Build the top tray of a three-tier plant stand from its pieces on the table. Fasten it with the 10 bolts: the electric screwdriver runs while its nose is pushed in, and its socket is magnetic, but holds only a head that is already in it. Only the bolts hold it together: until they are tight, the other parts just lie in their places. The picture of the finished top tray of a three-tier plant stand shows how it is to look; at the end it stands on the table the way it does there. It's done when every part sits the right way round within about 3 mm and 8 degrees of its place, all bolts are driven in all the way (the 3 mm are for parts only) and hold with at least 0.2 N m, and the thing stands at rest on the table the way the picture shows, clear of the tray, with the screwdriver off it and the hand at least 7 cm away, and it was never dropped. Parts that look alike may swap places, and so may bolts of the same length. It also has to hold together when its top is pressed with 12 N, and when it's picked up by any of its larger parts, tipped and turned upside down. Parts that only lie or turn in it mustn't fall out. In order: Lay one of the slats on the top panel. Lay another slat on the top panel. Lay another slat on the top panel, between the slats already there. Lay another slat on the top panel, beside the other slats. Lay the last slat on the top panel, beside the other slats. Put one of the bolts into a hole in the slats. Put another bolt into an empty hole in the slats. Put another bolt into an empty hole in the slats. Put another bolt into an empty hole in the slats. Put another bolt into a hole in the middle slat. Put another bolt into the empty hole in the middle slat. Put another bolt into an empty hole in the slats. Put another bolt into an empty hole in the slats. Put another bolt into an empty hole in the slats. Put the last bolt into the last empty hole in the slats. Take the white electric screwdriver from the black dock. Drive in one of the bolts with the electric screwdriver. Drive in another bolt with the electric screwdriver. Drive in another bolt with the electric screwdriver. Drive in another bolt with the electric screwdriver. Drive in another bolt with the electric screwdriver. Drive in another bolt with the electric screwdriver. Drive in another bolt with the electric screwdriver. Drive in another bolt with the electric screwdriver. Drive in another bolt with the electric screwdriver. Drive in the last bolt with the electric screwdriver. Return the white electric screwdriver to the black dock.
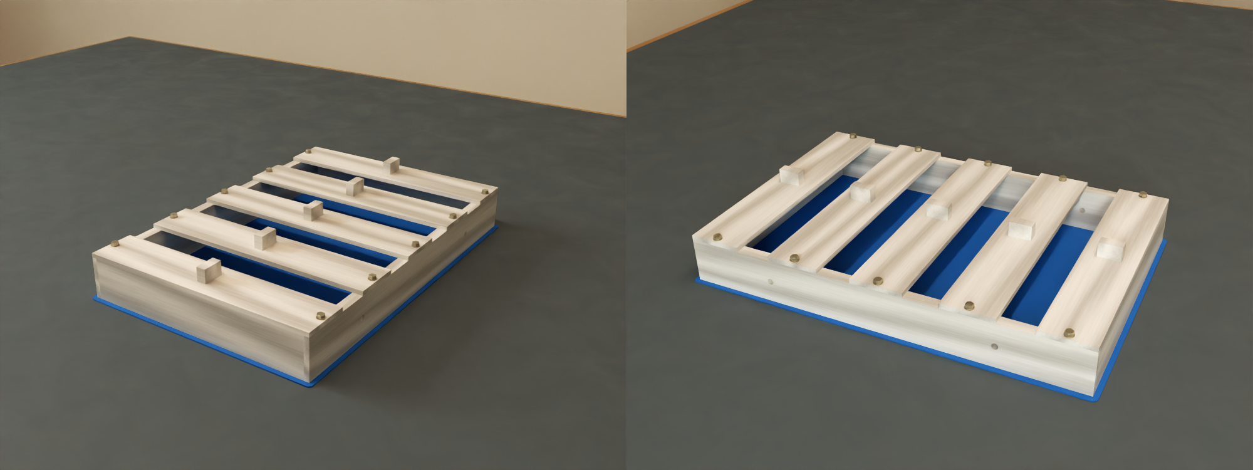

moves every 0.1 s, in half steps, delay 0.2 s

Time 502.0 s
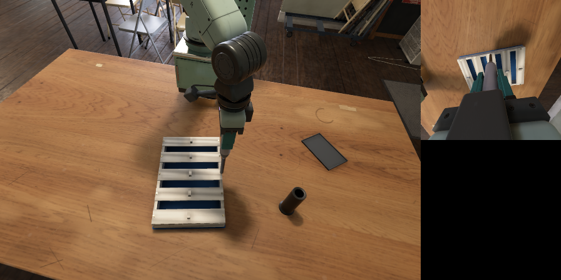C552 R514608336500600499503499400031e471504389

R500504500
R500504500
R500504500
hold
R498500500
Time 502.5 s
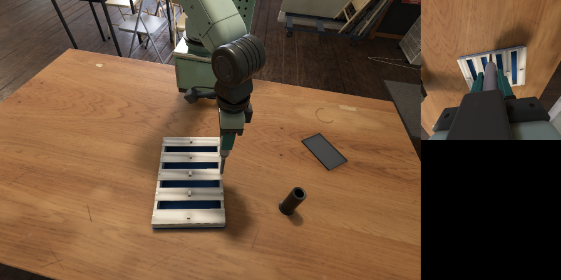C552 R514610336500600499503499400031e471505388

R498500498
R498500496
R502502496
R504500498
R506500502
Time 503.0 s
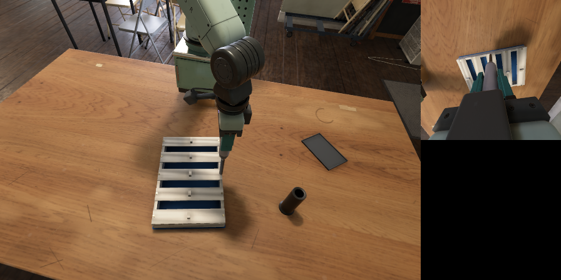C552 R514611335500600500503500400031e471506388

hold
R502498504
R498500504
R496500502
R496500500
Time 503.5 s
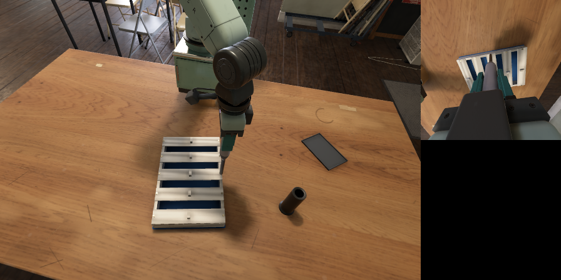C552 R514611336499600499503499400031e472505388

R498500498
R502500498
R502502500
R502504500
R500506500
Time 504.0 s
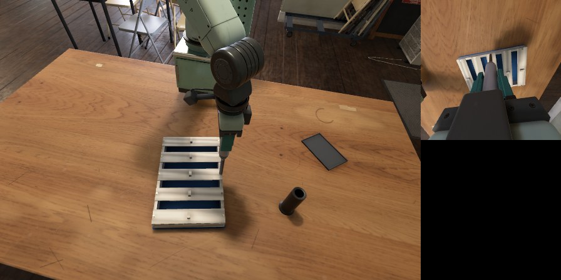C552 R514611336500600499503499400031e472506388

R500508500
R500510500
R502510500
hold
R500508500
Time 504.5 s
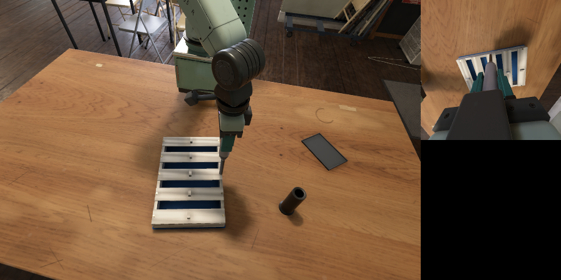C552 R514612336499600500503500400031e472506388

R500508500
hold
hold
hold
hold
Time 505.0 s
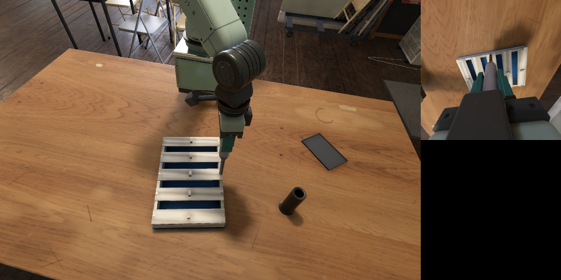C552 R514612336499600500503500400031e472506387

hold
hold
R498508500
hold
R498508500
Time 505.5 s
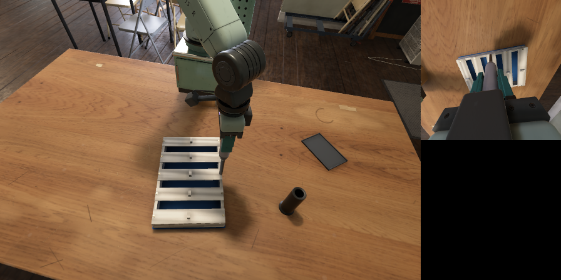C552 R514612336499600500503500400031e472506387

hold
R498508500
hold
hold
R500508500
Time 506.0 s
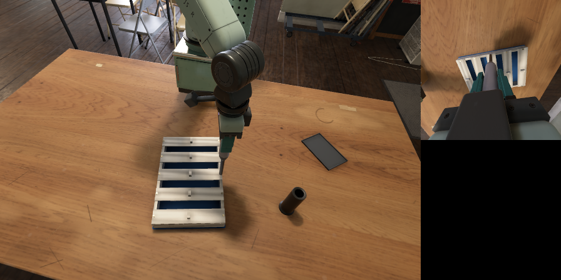C552 R514612336500600500503500400031e472506387

hold
hold
hold
hold
hold
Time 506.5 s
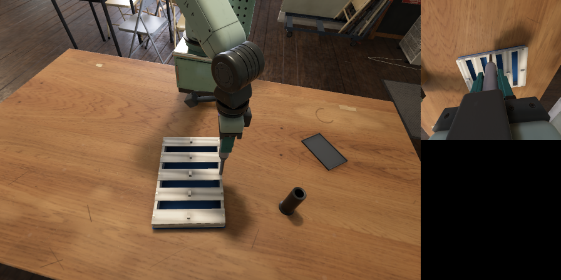C552 R514612336500600500503500400031e472506387

R498508502
hold
hold
R500508500
hold
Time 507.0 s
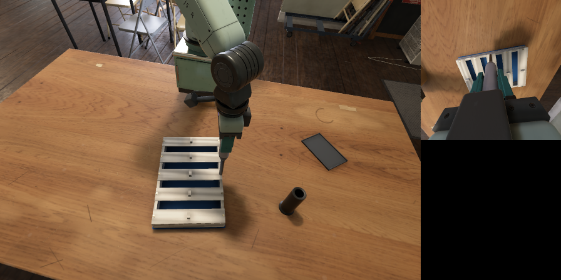C552 R514613336500600499503499400031e472506387

hold
hold
hold
hold
hold
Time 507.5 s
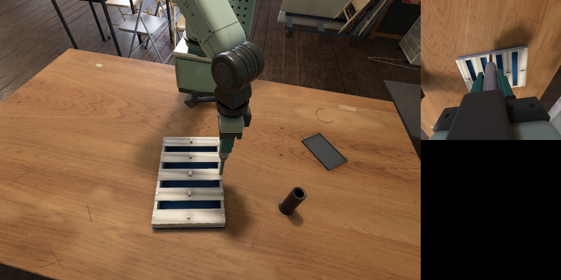C552 R514613336500600500503500400031e472506387

hold
hold
hold
hold
R498494500
R500468500
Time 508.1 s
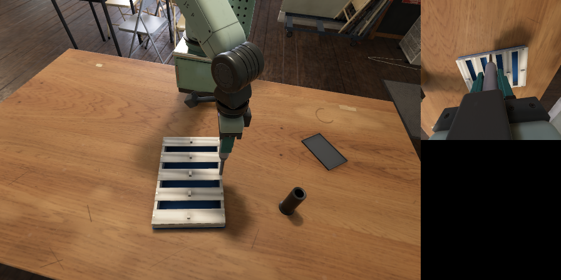C552 R514613336500600500503500400031e472506387

R500456500
R500464500
hold
R500498500
hold
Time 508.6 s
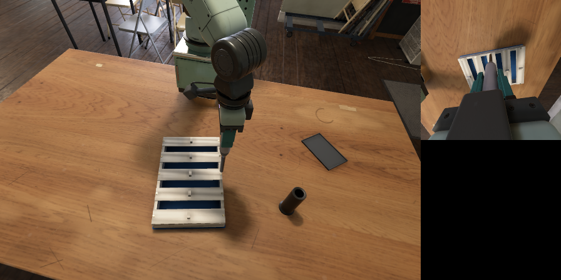C552 R514606336500600499503499400031e471503390

hold
hold
hold
hold
hold
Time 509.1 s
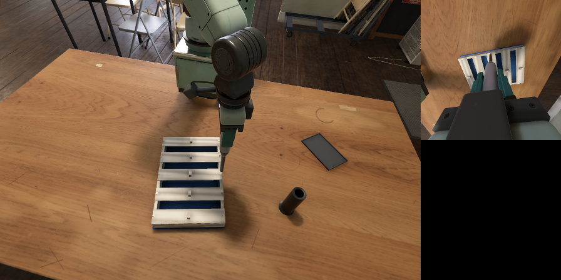C552 R514606336500600499503499400031e472503390

hold
hold
hold
hold
hold
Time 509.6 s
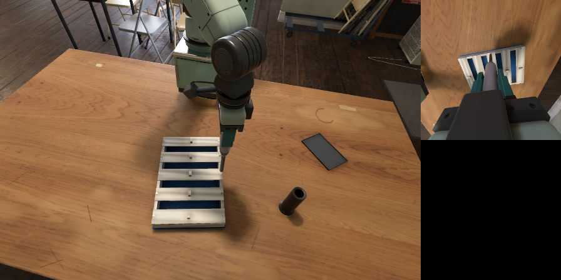C552 R514606336500600499503499400031e472503390

hold
hold
hold
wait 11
R500500506
R500500516
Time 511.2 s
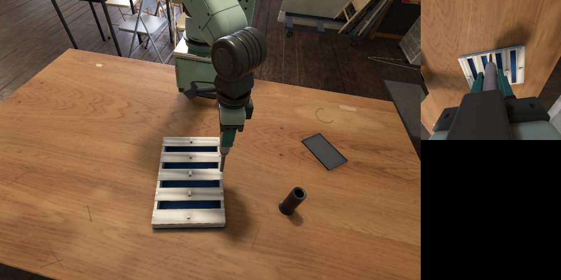C552 R514606336500600499503499400031e472503390

R498502530
R498502544
R498504552
R500504554
R500504546
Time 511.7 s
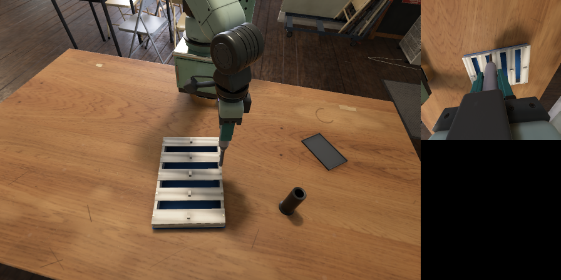C552 R513607344500600499503499400031e472499395

R500502538
R500500526
R500500514
R500502506
R500504502e492506496
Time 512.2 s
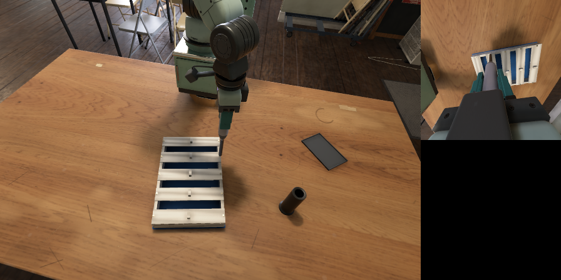C552 R513608353500600499503499400031e473496399

R500506500
hold
R500504500
hold
R498502498
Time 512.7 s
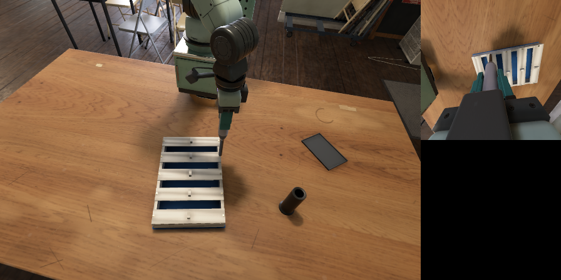C552 R513610353500600499503499400031e472497398

R500502496
R502502498
R504500502
R502502504
R500502504
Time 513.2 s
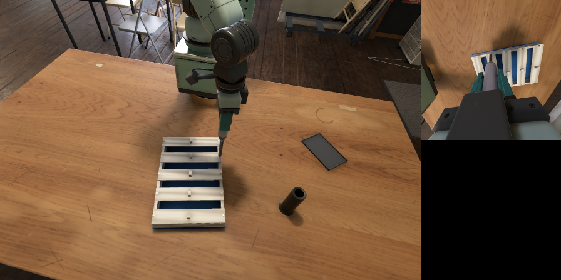C552 R513610353500600499503499400031e472497397

R498502504
R496502502
R496500498
R498500496
R502500496
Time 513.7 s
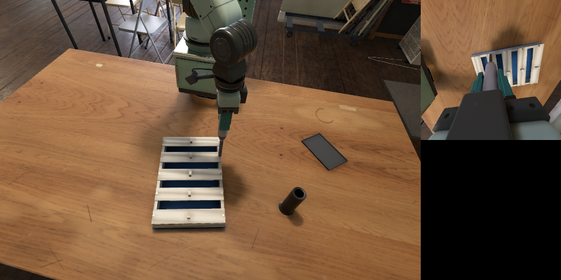C552 R513611353500600499503499400031e472497398

hold
R502500500
hold
R502502502
R500504502
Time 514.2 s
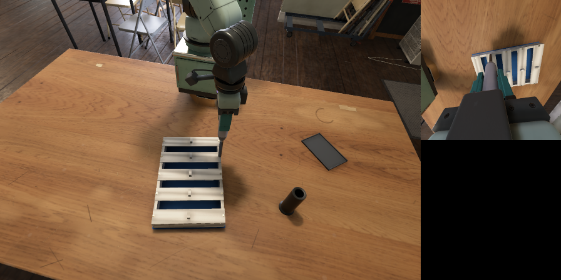C552 R513611353500600500503500400031e472497397

R500506500
R500508500
R502510500
hold
R500508500
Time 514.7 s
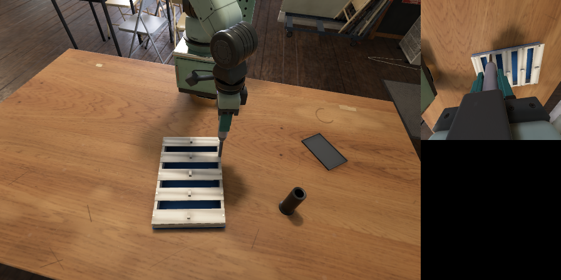C552 R513611353500600499503499400031e472498397

hold
hold
hold
hold
R500506502
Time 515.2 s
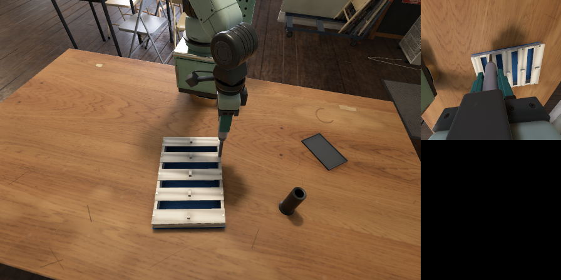C552 R513612353500600500503500400031e472498396

hold
hold
R500508500
hold
R498508500
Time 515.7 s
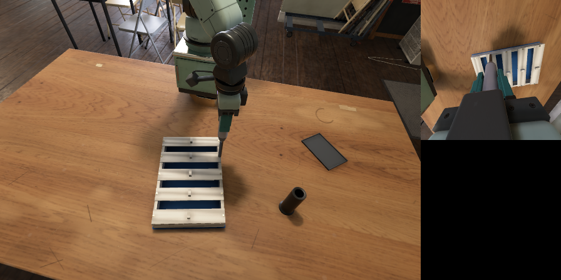C552 R513612353500600499503499400031e472498396

hold
R498508500
hold
hold
hold
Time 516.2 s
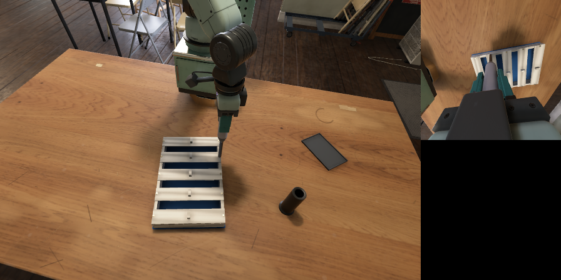C552 R513612353500600500503500400031e472498396

R500508500
hold
hold
hold
hold
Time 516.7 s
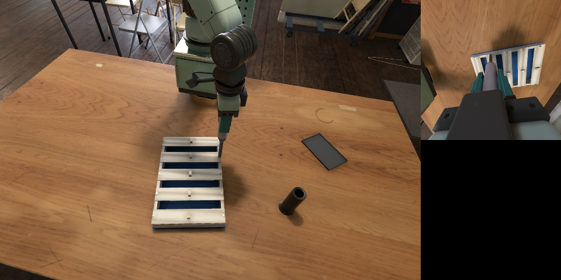C552 R513612353500600500503500400031e472498396

hold
hold
hold
hold
R500508500
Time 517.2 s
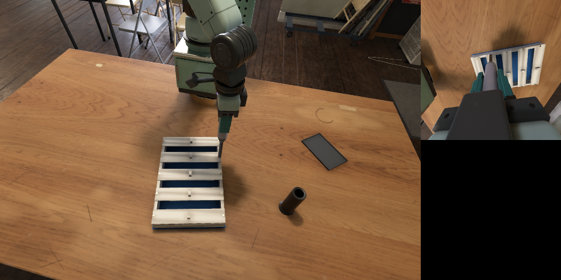C552 R513613353500600500503500400031e472498396

hold
hold
hold
R500508500
hold
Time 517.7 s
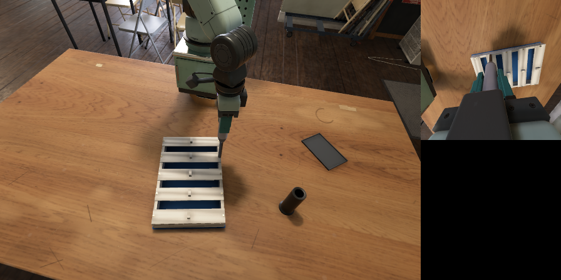C552 R513613353500600500504500400031e472498396

R500508500500502498500
hold
hold
hold
hold
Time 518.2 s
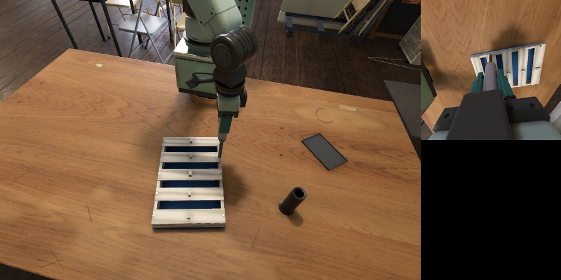C552 R513613352500600500503500400031e472499396

R498488500
R498462500
R498458500
R500470500
hold
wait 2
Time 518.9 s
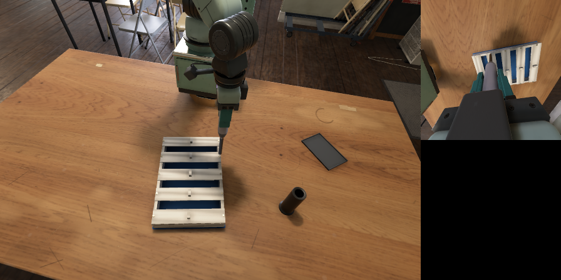C552 R513606353500600500503500400031e471495400

hold
hold
hold
hold
hold
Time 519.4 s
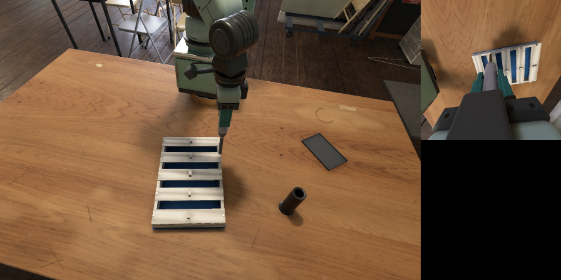C552 R513606353500600500503500400031e471495400

hold
hold
hold
hold
hold
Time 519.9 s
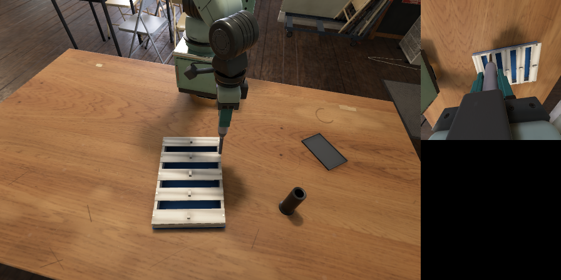C552 R513606353500600500503500400031e471495400

hold
hold
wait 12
R500500508
R500502518
R498504538
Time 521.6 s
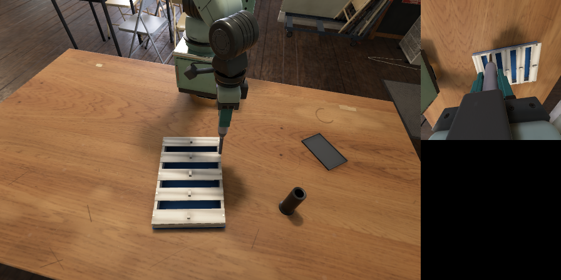C552 R513607353500600500503500400031e471495400

R498504554
R498504558
R500504556
R500502540
R500502526
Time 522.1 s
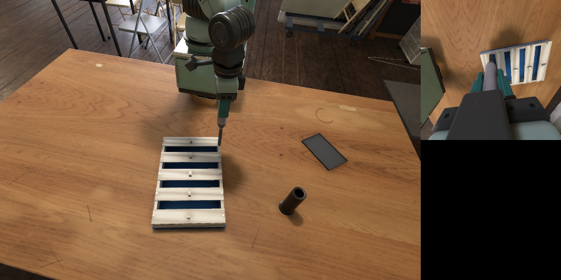C552 R512608365500600499503499400031e473490407

R500502512
R500504506
R500504502
R500504500
R500504498
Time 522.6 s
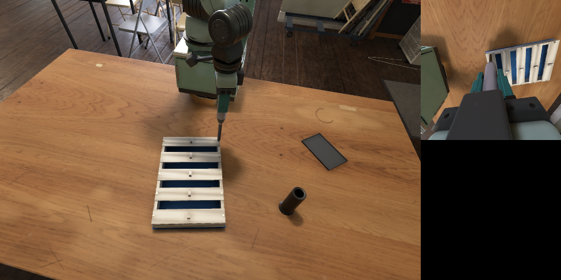C552 R512609369500600500503500400031e474489408

R500504500
R500502502
R500502504
R498500502
R496500500
